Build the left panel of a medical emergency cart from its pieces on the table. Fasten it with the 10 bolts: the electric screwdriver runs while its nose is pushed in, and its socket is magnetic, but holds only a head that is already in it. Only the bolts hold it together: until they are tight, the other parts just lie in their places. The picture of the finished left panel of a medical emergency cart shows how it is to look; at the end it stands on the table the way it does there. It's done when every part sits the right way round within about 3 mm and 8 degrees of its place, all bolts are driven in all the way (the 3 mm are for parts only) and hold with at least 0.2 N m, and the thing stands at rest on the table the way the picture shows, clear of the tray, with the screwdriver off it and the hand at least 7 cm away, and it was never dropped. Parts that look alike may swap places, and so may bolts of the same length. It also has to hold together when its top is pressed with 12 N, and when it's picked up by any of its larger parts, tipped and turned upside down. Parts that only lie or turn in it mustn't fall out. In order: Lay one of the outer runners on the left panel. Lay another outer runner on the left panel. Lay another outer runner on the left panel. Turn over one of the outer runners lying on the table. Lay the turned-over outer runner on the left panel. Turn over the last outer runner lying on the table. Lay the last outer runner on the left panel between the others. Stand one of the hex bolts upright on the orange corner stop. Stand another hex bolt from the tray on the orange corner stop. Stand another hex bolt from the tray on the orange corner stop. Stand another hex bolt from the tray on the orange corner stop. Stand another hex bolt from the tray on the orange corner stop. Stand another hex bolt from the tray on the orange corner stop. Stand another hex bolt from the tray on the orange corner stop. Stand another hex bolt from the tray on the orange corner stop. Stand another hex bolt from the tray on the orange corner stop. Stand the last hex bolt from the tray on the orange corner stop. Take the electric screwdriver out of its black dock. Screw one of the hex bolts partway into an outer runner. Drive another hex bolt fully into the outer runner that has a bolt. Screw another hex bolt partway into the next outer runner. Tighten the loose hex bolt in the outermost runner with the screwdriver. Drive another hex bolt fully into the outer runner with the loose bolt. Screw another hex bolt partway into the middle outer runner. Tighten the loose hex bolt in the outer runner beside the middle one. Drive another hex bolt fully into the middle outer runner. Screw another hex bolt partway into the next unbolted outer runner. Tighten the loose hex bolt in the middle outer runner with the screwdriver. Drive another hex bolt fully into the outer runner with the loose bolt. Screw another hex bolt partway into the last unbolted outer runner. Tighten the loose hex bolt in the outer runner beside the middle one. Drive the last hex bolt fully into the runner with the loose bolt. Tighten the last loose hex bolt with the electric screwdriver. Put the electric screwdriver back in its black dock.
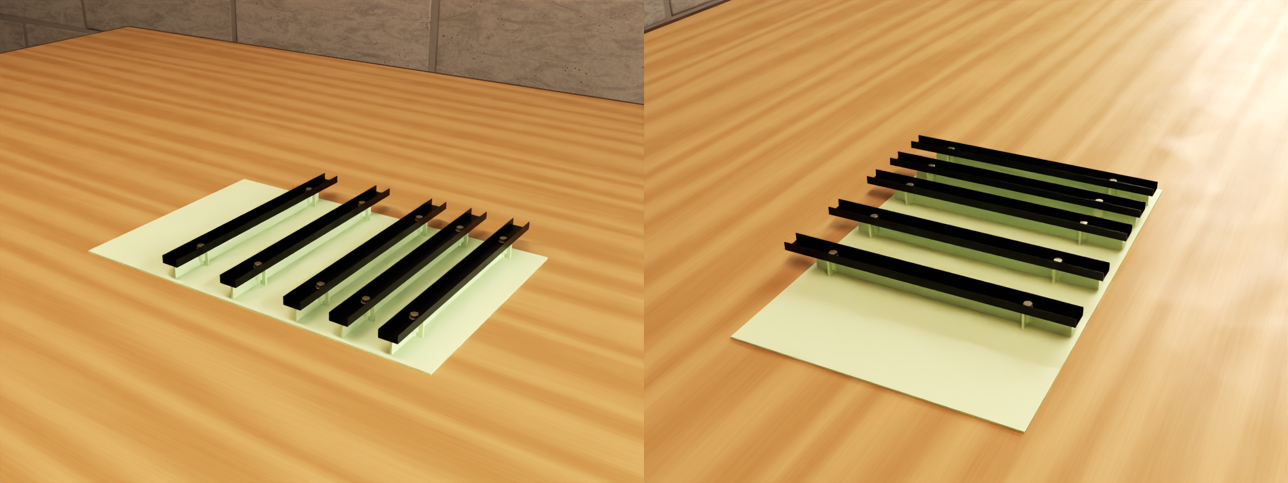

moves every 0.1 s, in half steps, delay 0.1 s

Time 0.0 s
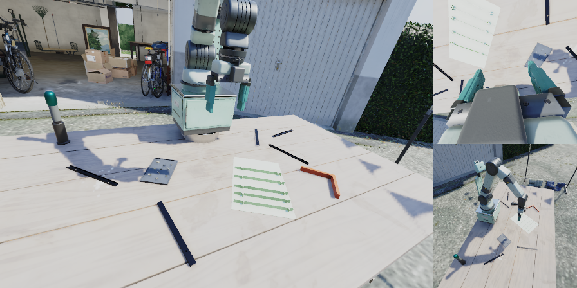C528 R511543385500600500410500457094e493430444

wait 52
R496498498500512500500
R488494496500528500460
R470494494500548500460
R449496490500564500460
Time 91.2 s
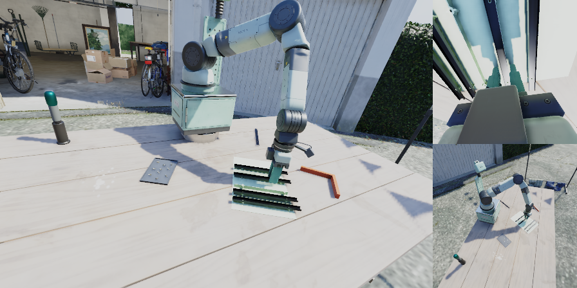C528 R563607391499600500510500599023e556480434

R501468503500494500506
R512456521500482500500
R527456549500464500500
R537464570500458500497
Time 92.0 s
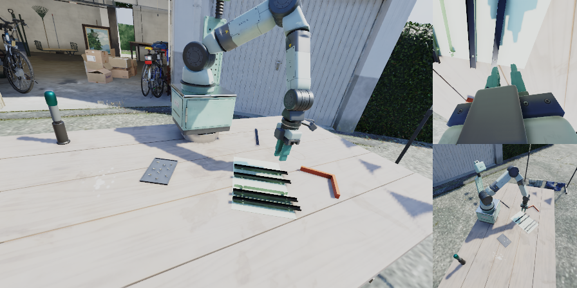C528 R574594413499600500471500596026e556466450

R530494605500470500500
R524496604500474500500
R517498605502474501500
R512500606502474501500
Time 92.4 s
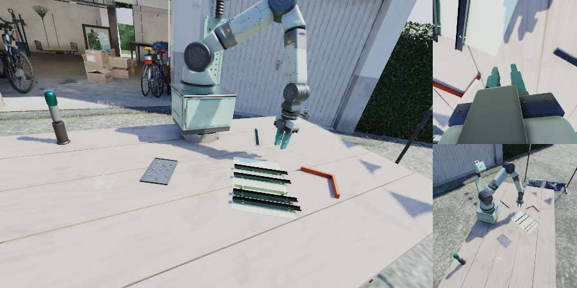C528 R580593435499600499451500587026e557462464

R509500607501474498500
R504500607501474498500
R502502604500474500500
R500502607502472501500
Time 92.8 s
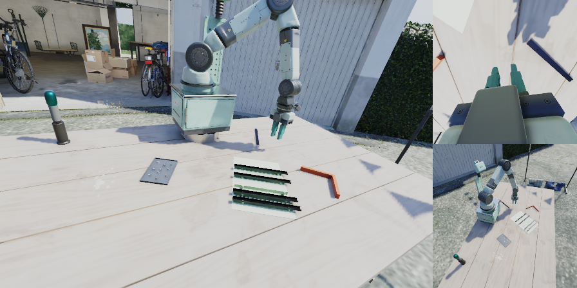C528 R582593459500600500434500575026e556460477

R493504604502472501500
R488504604500472500500
R484504599500472500500
R478508598500470500500
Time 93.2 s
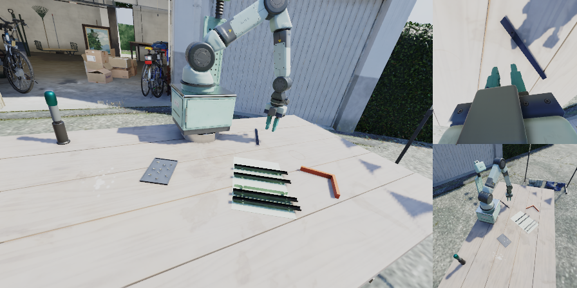C528 R579594485499600500418500557026e553459495

R473512594500470500500
R470516595502466501500
R471518589502464501500
R476524575501464498500
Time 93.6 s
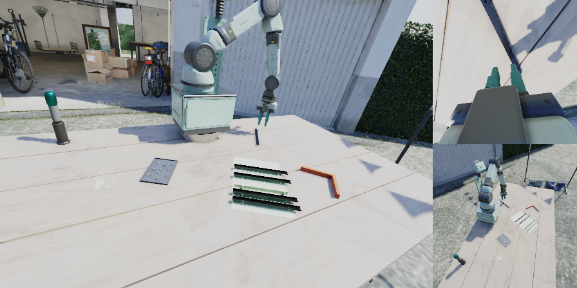C528 R574597503499600500407499537026e551460505

R479530559501466498500
R487532536500474500500
R496530516500484500500
R499526506
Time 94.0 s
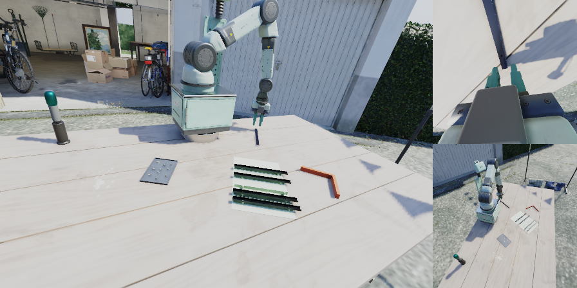C528 R571604514500600500401500515026e552466513

R500520500
R501512498
R503508499
hold
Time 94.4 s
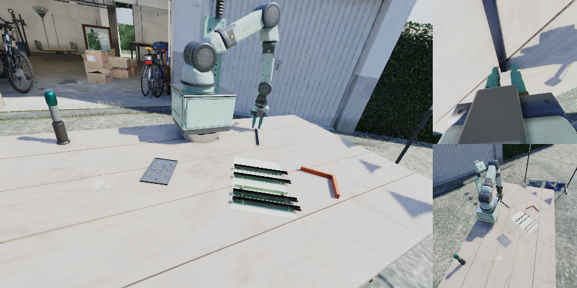C528 R571607514500600500401500514026e554469512

R500502500
hold
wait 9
R501506498500498500500
R503512499
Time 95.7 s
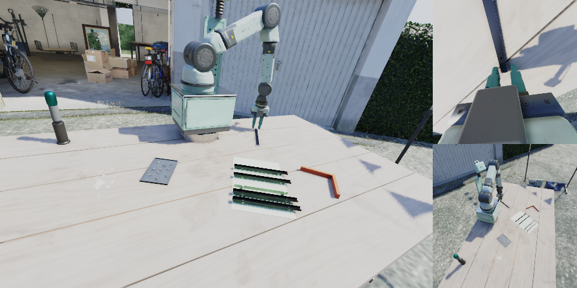C528 R571607514500600500401500514026e554469512

R503512499
R502508501
R502506501
R503504499
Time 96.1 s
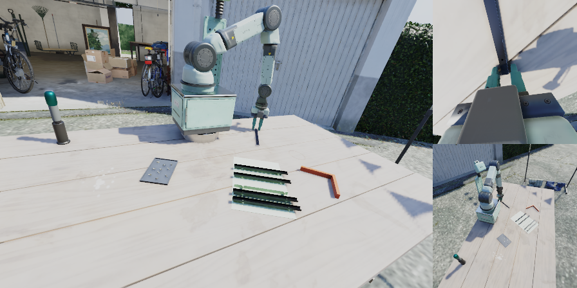C528 R571610514500600500401500513026e556471512

hold
hold
R500500500500500500497
R500500500500500500496
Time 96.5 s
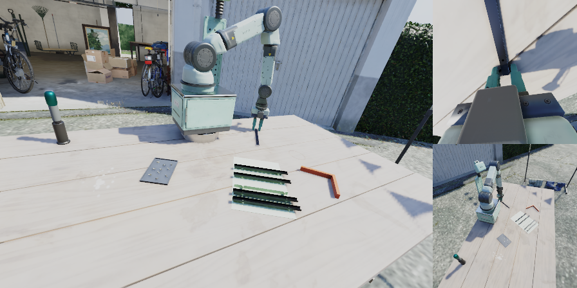C528 R572610514500600500401500513026e556471512

R500500500500500500508
R500500500500500500497
hold
hold
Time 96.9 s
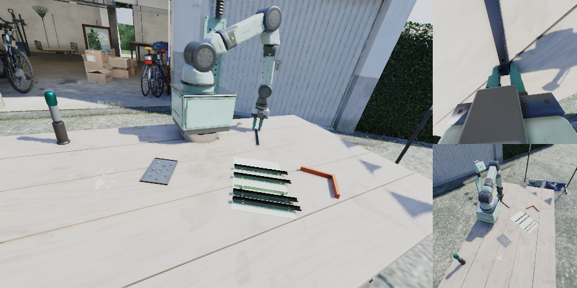C528 R572610514500600500401500513021e556471512

hold
R500500500500500500497
hold
R500500500500500500497
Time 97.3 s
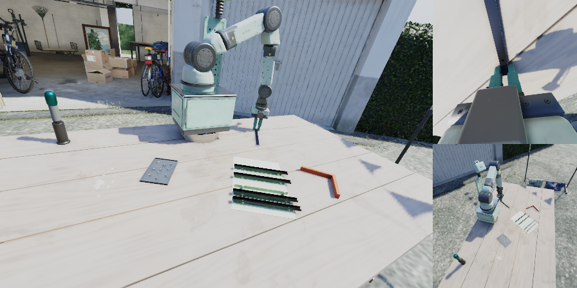C528 R572610514500600500401500513014e556471512

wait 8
R500498500
R501480498505500498500
R502458496514500498500
R502438496526498497500
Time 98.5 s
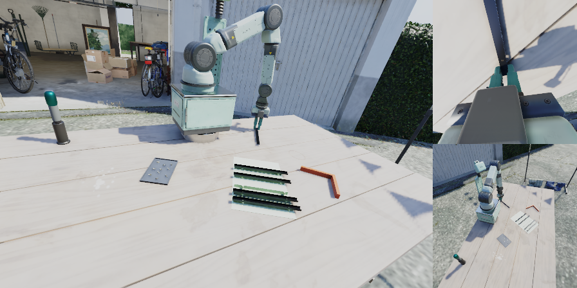C528 R572606514501600505401500513014e556467505

R502426496533496496500
R504420493538496496500
R504424493539492497500
R504424493542490496500e469484339
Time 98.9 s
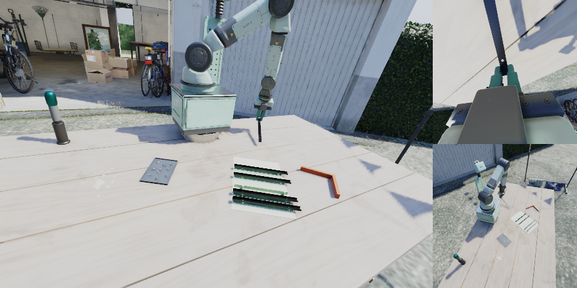C528 R572589512503595531400500510014e554457470

R504422493548488497500
R505418489554484500500
R505422485554482500500
R506422483557480502500
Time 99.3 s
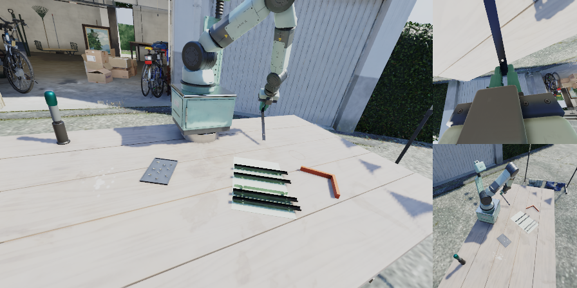C528 R573572510499577564400500499014e544459438

R507428486560480505500
R508436484561478508500
R508446479561478508500
R509456478562478511500
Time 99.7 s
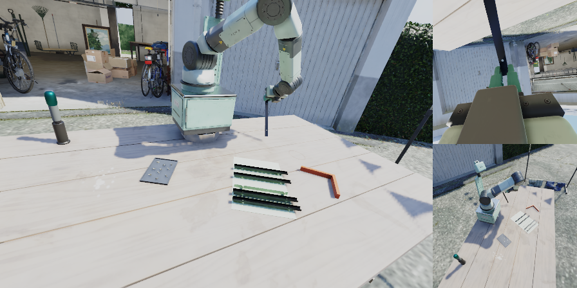C528 R575559507486547587401500484014e541468424

R508470475562478515500
R507486472560478519500
R511502465561480521500
R514514458561484521500
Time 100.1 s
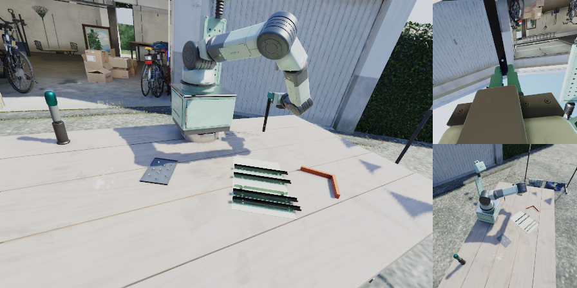C528 R577553500469503595405500469014e545491413

R519528449556490521500
R522538437545494518500
R526540426518496509500
R530534423492498498500
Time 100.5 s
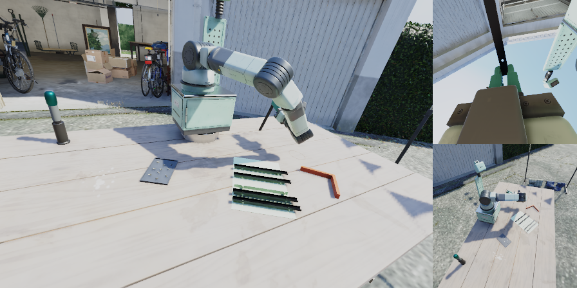C528 R582560485465466587407500463014e548523412

R530534426470500487500
R528536436455500482500
R522536446447498480500
R518536455445498479500
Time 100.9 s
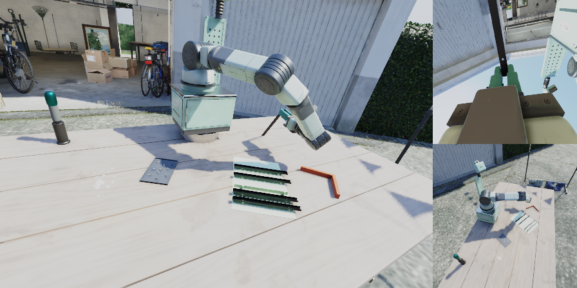C528 R588567471463498593407500463014e549515413

R517536462446500478500
R516536463446500478500
R514534467446500478500
R512532468446500478500
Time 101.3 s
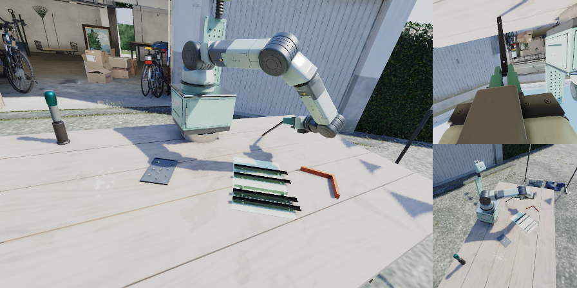C528 R591574463465535587407500463014e549503414

R512534468446500478500
R513536470448500479500
R513536475447500480500
R511536479449500481500
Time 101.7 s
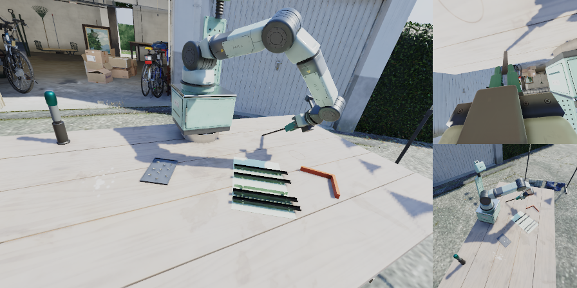C528 R594582457474571565407500463014e549487420

R511540479448500479500
R509542478450498479500
R506542479452498480500
R508546479452500480500
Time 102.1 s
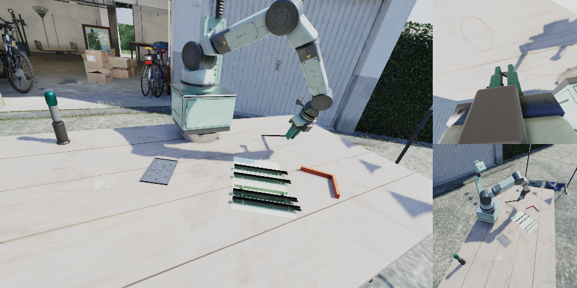C528 R596591452486593534407500462014e551475430

R507554481455500482500
R507558486463500484500
R507556490474500489500
R505548494485500495500
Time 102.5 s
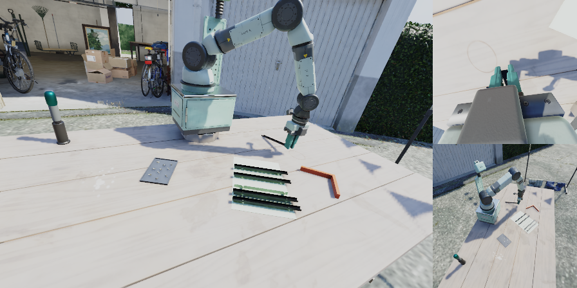C528 R597604448499600503407500462014e560473449

R502534496
R499522497498500499500
R498516499
R500512500
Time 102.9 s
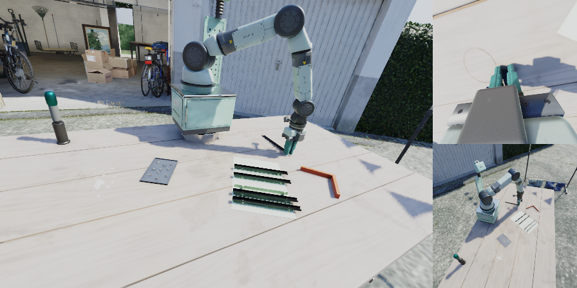C528 R598609448500600500407500462014e563477451

hold
hold
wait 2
R500500500500500500513
hold
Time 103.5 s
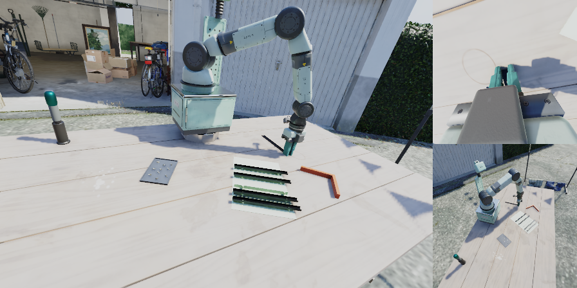C528 R598610448500600500407500462014e563478451

hold
hold
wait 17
R498486504
R497468510
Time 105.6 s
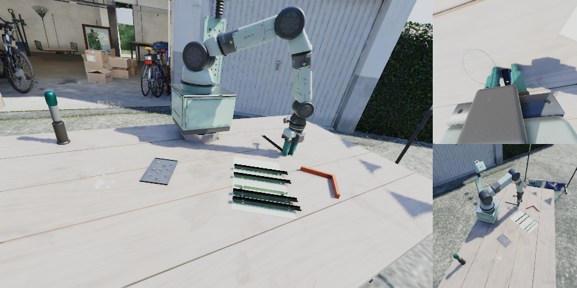C528 R598610448500600500407500462027e563478451

R491464531
R478470558
R470480574
R468490582
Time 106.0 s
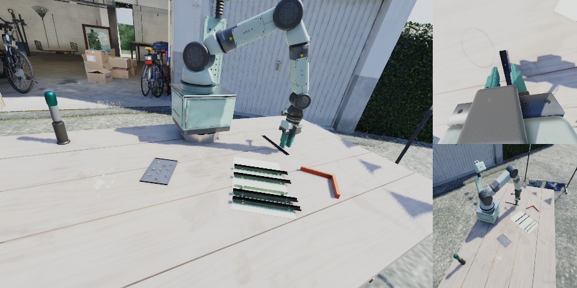C528 R594603457500600500407500462027e561471457

R467498580
R465502574
R470506561
R479508550
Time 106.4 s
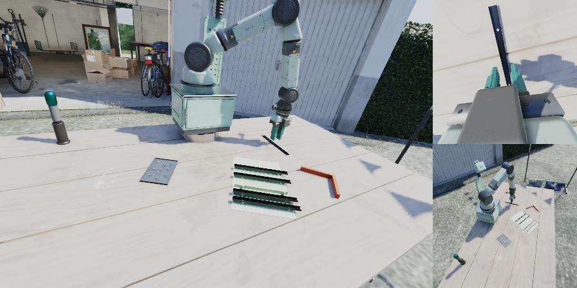C528 R586603475500600500407500462027e561467473

R487510536500500500500
R491512522
R495512511
R500512504
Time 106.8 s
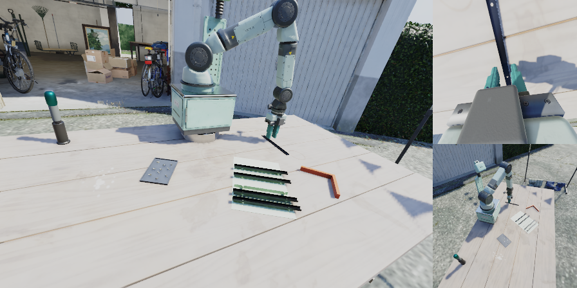C528 R584605481500600500407500462027e562468478

R500508500
R500504500
R500502500
R500502500
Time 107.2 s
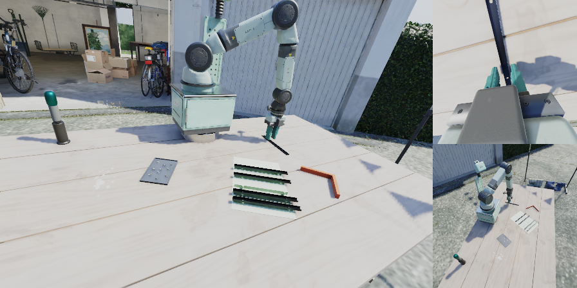C528 R584607481500600500407500462027e563469478

hold
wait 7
R500502500
R499508502
R497514501498500499500
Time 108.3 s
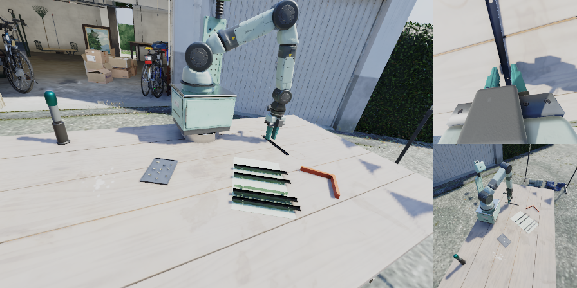C528 R584608481500600500407500462027e563470479

R498514499
R500510500
R500506500
R499504502
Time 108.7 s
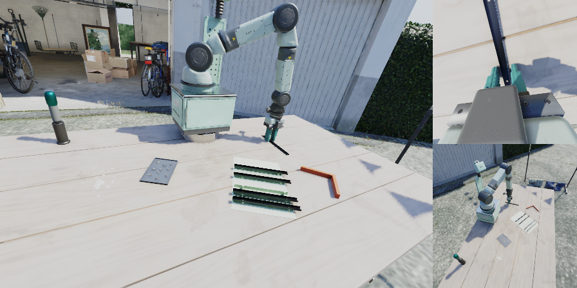C528 R584610481500600499407500462027e564472480

hold
hold
R500500500500500500483
hold
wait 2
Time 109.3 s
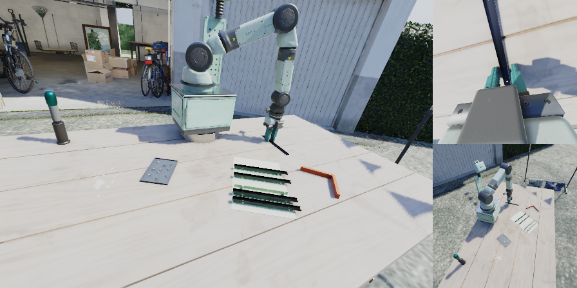C528 R584610481500600499407500462019e564472480

hold
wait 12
R498494499
R497474496500498500500
R491456487500492500500
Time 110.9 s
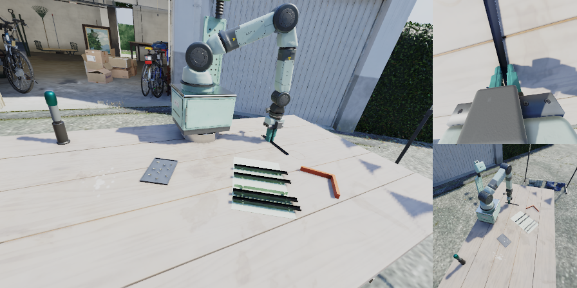C528 R583609481500600499407500462014e563470480

R479446461500478500500
R471450434500466500500
R464464415502464501500
R465478409502470501500
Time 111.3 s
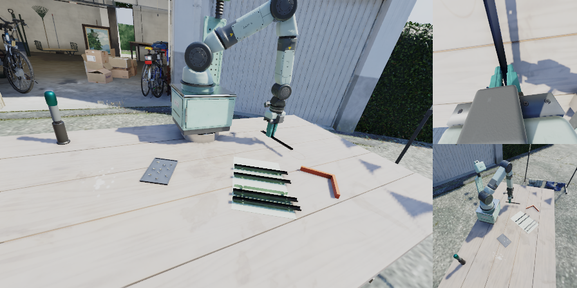C528 R579598470501600500417501445014e556460467

R468484403500472500500
R470486400498474499500
R468492399499476502500
R466494398499476502500
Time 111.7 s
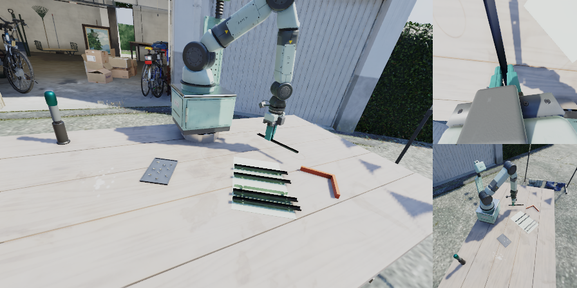C528 R572595452501600500428501430014e550458453

R467496401500478500500
R467496401498478499500e445502412
R465500400498478499500
R462502396500478500500
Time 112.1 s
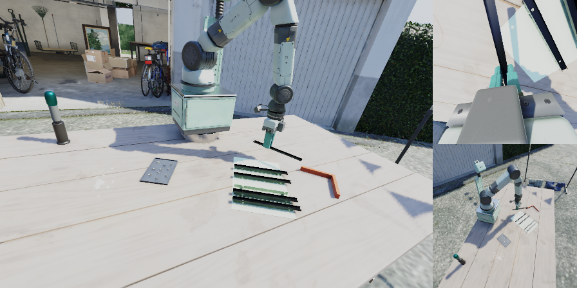C528 R563594427501600500444500417014e536458429

R457504394500478500500
R454506394500478500500
R455510397500476500500
R457514402500474500500
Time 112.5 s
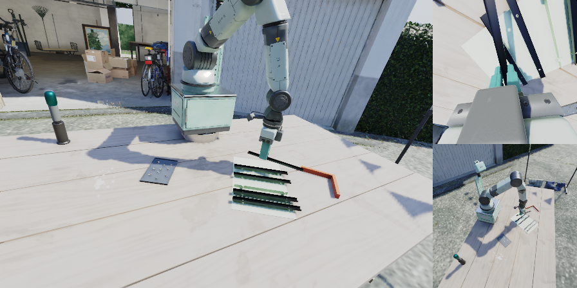C528 R554595403501600500459501409014e520463411

R456514409498474499500
R457516416498474499500
R468520435500474500500
R477524453500476500500
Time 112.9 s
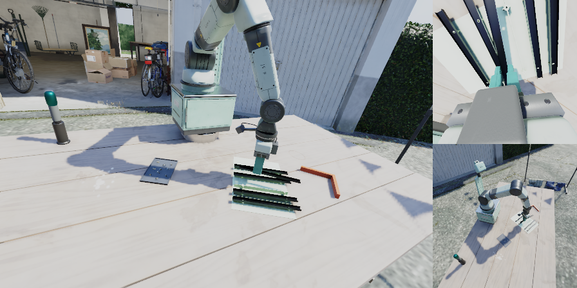C528 R545598386501600500476500403014e509468403

R487526473498484499500
R494526486498490499500
R498520495
R499514497
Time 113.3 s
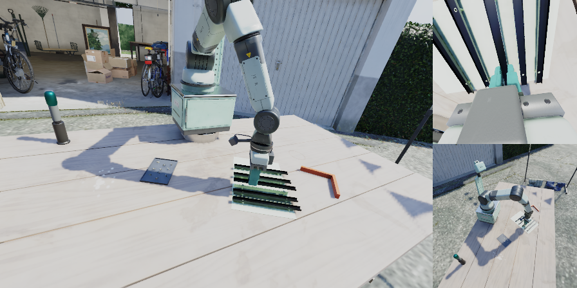C528 R542604379501600500489500401014e504475397

R500508500
R499504502
R500502500
hold
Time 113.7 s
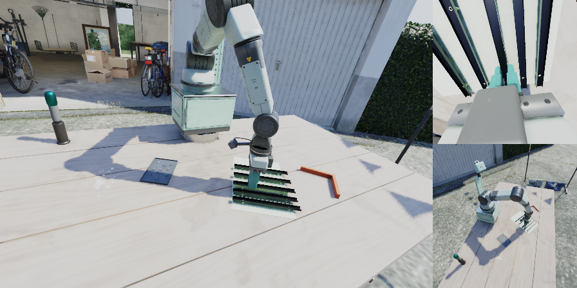C528 R542606379501600500489500401014e505476397

hold
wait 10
R500502500500498500500
R502506501499498502500
hold
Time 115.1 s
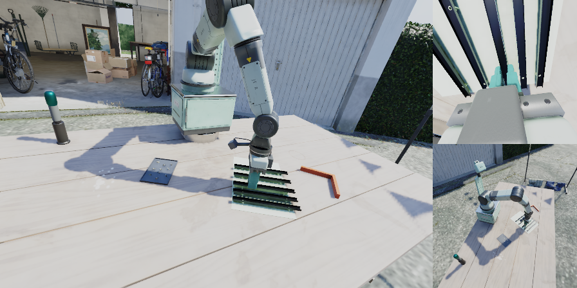C528 R542606379501600500490500401014e506477397

hold
hold
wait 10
R500500500500500500514
R500500500500500500508
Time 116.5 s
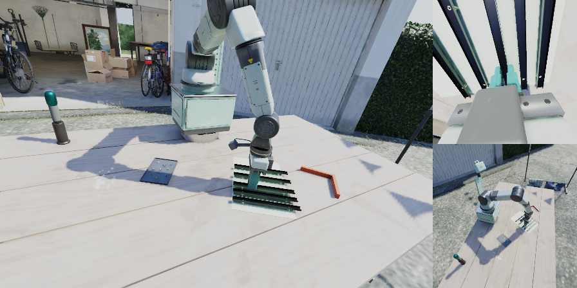C528 R542607379500600499490499401014e506477397

hold
hold
hold
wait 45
R500492500500502500500
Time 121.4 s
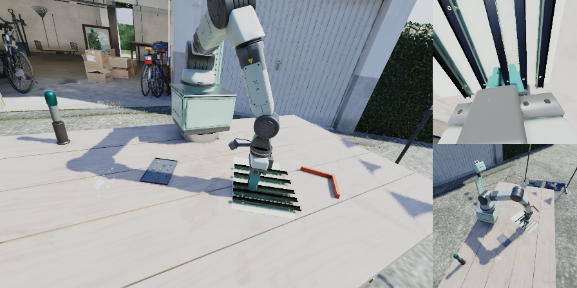C528 R542607379500600499490499401022e506477397

R499474502500504500500
R485458499500516500500
R456454494500536500500
R429458489500546500540
